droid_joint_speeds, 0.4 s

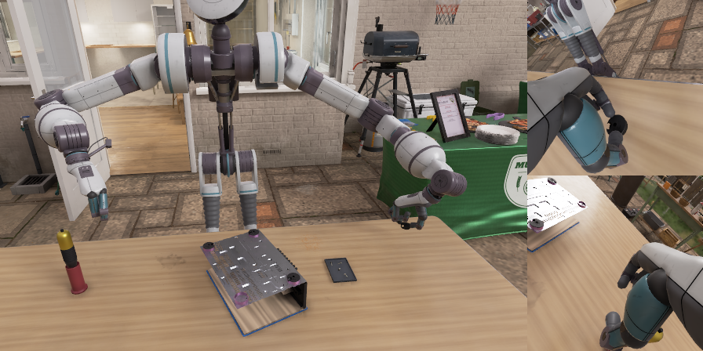R joints 2 72 -3 122 66 -54 7, 520 -402 235, -1 0 -100, 90 43 -1, 29, tips 24 24 133, 25 92 135, 9 55 92. L joints 31 62 -30 67 90 -105 -141, 451 649 54, 1 2 -100, 69 72 2, 15, tips 24 -33 134, 26 -81 135, 9 -54 84. Torso joints 559. Base. Camera 1485 -25 782, -90 12 -42, 13 99 -1

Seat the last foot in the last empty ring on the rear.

[0.00, 0.00, 0.00, 0.00, 0.00, 0.00, 0.00, 0.76, 0.000, 0.000, 0.000, 0.000, 0.000, 0.000, 0.000, 0.000, 0.000, -0.10, 0.02, 0.22, 0.29, 0.28, 0.21, 0.85, 0.90, 0.000, 0.000, 0.000, 0.000, 0.000, 0.000, 0.000, 0.000, -0.004, 0.000, 0.000, 0.000, 0.000]
